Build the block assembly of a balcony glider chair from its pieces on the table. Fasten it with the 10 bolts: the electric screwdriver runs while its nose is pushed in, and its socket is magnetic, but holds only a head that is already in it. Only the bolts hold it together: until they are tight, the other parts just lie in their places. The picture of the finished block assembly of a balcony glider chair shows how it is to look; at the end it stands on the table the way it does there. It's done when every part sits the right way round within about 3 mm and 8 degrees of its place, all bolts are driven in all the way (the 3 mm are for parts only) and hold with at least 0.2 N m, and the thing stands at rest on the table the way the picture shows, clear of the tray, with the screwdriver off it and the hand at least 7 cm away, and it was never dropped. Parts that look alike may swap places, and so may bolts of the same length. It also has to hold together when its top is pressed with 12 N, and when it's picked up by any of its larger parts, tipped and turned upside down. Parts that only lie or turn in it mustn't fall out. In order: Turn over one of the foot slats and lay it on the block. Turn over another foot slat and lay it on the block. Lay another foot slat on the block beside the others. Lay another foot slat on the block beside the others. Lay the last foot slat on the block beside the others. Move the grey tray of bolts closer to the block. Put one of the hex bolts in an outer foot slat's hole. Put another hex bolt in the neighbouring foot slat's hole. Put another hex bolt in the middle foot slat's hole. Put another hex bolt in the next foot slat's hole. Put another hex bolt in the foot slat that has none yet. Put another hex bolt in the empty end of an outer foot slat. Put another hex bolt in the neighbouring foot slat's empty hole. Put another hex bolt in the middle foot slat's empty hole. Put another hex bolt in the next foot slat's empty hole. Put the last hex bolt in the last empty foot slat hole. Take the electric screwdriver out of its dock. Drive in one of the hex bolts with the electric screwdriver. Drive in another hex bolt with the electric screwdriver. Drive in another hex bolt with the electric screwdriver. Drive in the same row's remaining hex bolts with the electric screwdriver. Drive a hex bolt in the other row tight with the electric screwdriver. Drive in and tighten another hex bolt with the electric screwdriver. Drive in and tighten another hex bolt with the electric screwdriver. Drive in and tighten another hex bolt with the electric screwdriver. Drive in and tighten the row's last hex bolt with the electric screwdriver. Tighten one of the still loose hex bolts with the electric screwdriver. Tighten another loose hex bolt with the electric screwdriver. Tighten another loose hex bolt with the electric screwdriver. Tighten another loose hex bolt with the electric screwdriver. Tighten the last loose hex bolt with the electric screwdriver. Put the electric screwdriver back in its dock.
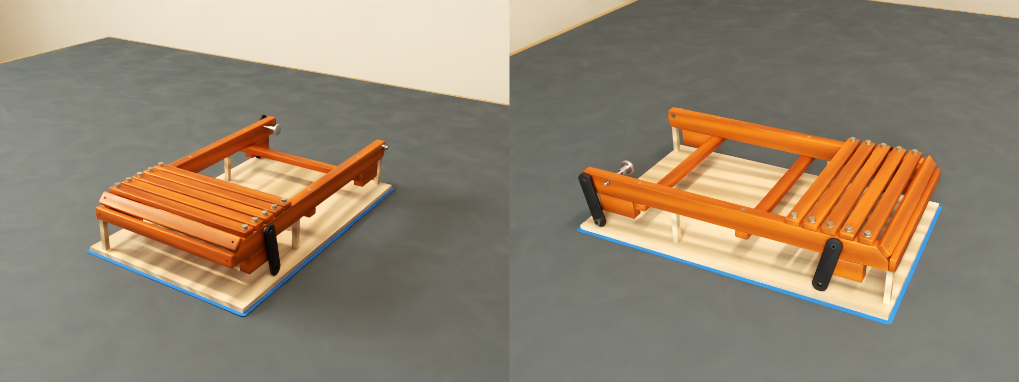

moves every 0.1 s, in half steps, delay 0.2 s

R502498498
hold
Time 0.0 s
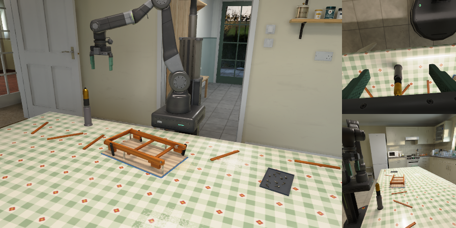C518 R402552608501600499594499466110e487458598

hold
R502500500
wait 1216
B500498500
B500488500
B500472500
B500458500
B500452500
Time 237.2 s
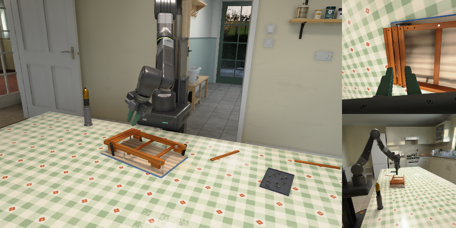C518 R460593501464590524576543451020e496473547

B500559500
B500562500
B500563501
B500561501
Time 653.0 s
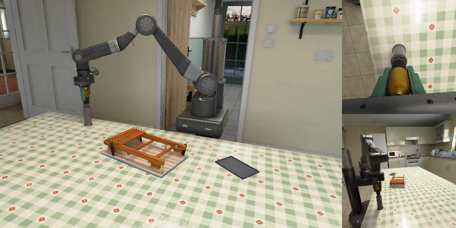C518 R386586578499600500466499406029e472489575

R502416498
R502416498
R511422491500494500500
R533430478500484500500
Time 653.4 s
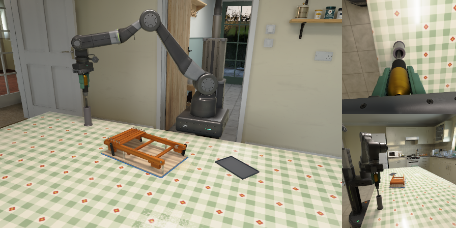C518 R386568578499600500466499406029e476484575

R552446464500474500500
R568464453500468500500
R572480448500464498500
R574488448500462498500
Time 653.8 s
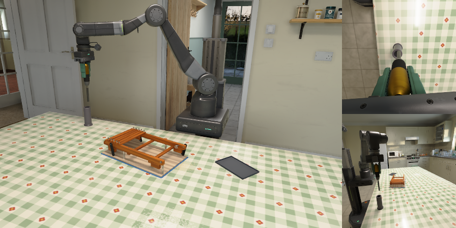C518 R393555573499600499479499402029e487476573

R574494450500462500500
R574500448500462500500
R573502446500462500500
R571502446500462500500
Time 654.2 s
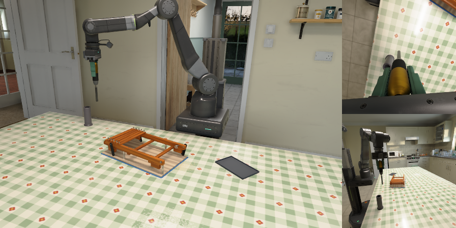C518 R407554562500600500504500400029e496470571

R573502446498464500500
R572504448498464498500
R572506448500462498500
R572508450500462500500
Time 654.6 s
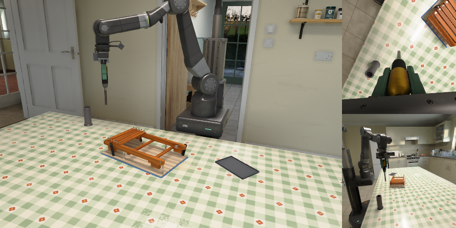C518 R422555550500600499532500405029e508465569

R572512450500462500500
R572516450500462500500
R570520448500464500500
R573526446498464500500
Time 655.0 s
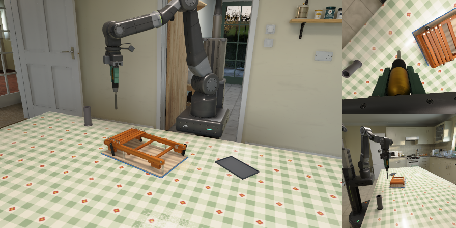C518 R437557539500600500557500418029e517461567

R570534450498464500500
R561540457500468500500
R544540469500476498500
R522534482
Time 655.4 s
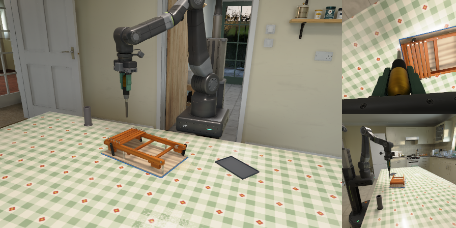C518 R453565526500600499579500439029e525460565

R507522495
R504510500500500500500
hold
hold
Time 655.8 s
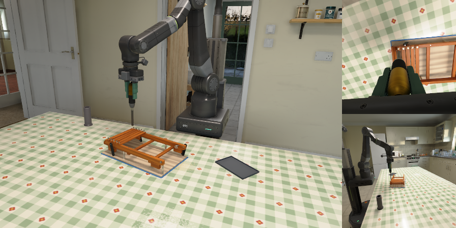C518 R457571523501600499584499445029e524461562

hold
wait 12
R504498504
R505500511
R505502511
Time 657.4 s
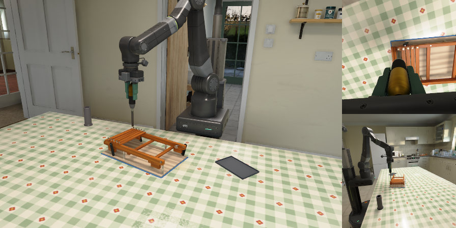C518 R457572523501600500584499445029e523461562

R503502508
R504502504
hold
hold
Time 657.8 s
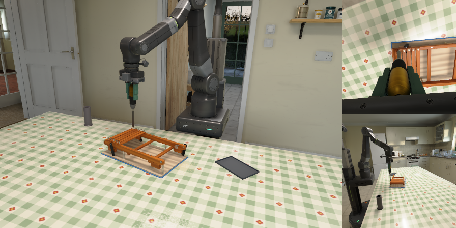C518 R458573525501600499584499445029e524461563

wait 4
R502500500
R502506500
hold
hold
hold
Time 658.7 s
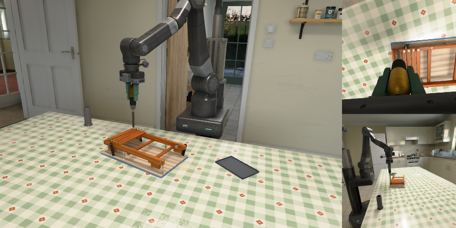C518 R458574524501600499584499445029e523461562

hold
hold
R502500500
hold
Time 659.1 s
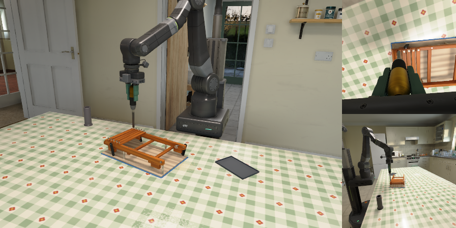C518 R458574524501600500584499445029e523461562

R502502500
hold
hold
hold
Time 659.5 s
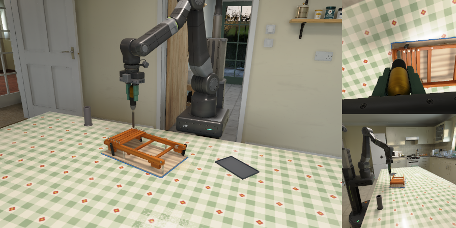C518 R458574524501600500584499445029e523461562

hold
hold
hold
hold
R502500500
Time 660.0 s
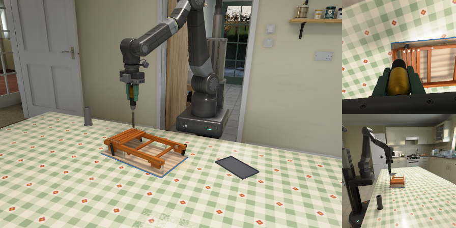C518 R458574524501600500584499445029e523461562

R500494500
R500490500
R500486500500504500500
R500486500500512500500
R498492500500522502500
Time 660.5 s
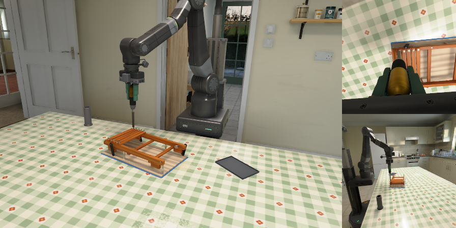C518 R458573524501600500583499445029e524461563

R496498498500530502500
R496500498500532500500
R496498498500530500500
R496498498500526500500
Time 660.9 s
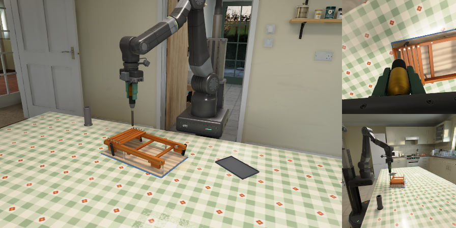C518 R457572524500600500572500431029e523461562

R498498498500518500500
hold
hold
hold
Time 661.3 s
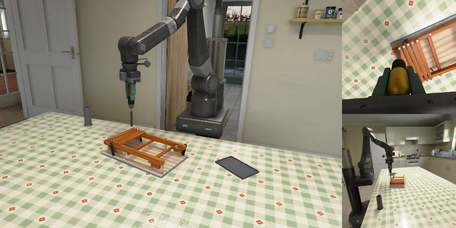C518 R456572523500600500560500420029e522461562

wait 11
R506496503
R509498505
R513498508
R511500507
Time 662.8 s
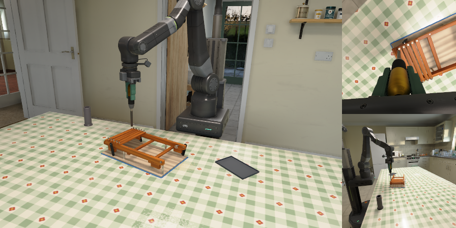C518 R457572524500600500560500420029e523461562

R508500503
R506502501
hold
R502498502
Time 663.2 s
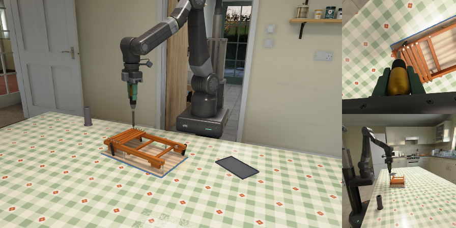C518 R458573524500600500560500420029e524461563

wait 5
R502500500
R502504500
R502504500
hold
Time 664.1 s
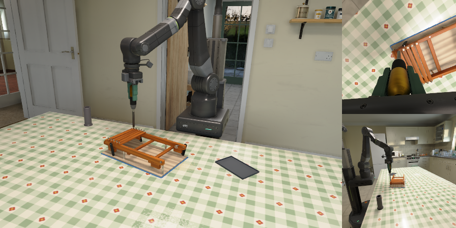C518 R458574524500600500560500420029e524461562

hold
R500498502
hold
hold
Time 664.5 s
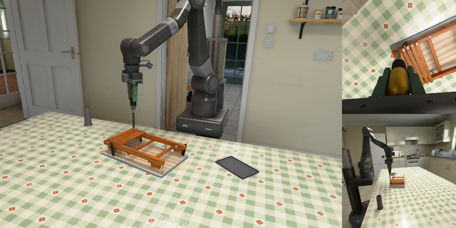C518 R458574524500600500560500420029e523461562

hold
R504498500
hold
R502498502
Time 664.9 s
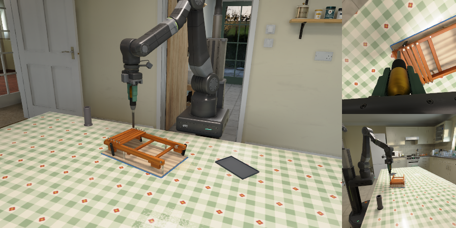C518 R458574525500600500560500420029e523461562

hold
hold
R502498500
hold
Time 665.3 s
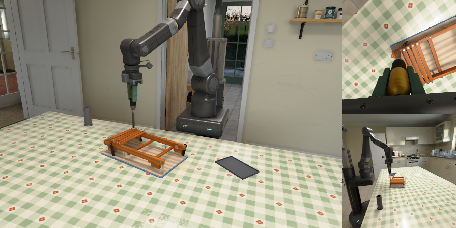C518 R458574525500600500560499420029e523461562

hold
R502500502
hold
hold
